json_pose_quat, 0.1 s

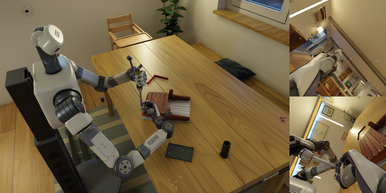R 430 -96 208, -73 63 26, 63 77 -8, 0, tips 18 41 105, 19 54 107, 7 45 63, -10 43 56, -22 42 51. L 395 -130 415, -72 -65 24, -70 65 -31, 0, tips 69 -93 80, 22 -49 86, 5 -44 82, -11 -41 78, -29 -45 74. Base. Camera 132 -1002 1037, 27 73 -63, 92 -40 -7
{"right": {"position": [0.430, -0.096, 0.208], "rotation": [0.756, -0.233, -0.560, -0.246], "gripper": 0.000, "thumb": [0.018, 0.041, 0.105], "index": [0.019, 0.054, 0.107], "middle": [0.007, 0.045, 0.063], "ring": [-0.010, 0.043, 0.056], "little": [-0.022, 0.042, 0.051]}, "left": {"position": [0.395, -0.130, 0.415], "rotation": [0.680, 0.127, -0.601, 0.401], "gripper": 0.000, "thumb": [0.069, -0.093, 0.080], "index": [0.022, -0.049, 0.086], "middle": [0.005, -0.044, 0.082], "ring": [-0.011, -0.041, 0.078], "little": [-0.029, -0.045, 0.074]}, "base": [0.000, 0.000, 0.000]}

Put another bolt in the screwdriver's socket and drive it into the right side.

{"right": {"position": [0.429, -0.095, 0.209], "rotation": [0.735, -0.274, -0.541, -0.302], "thumb": [0.020, 0.053, 0.098], "index": [0.022, 0.042, 0.099], "little": [-0.021, 0.042, 0.051]}, "left": {"rotation": [0.677, 0.129, -0.605, 0.399], "thumb": [0.065, -0.095, 0.080], "index": [0.022, -0.048, 0.083], "middle": [0.005, -0.044, 0.077], "ring": [-0.011, -0.042, 0.075], "little": [-0.029, -0.044, 0.072]}}
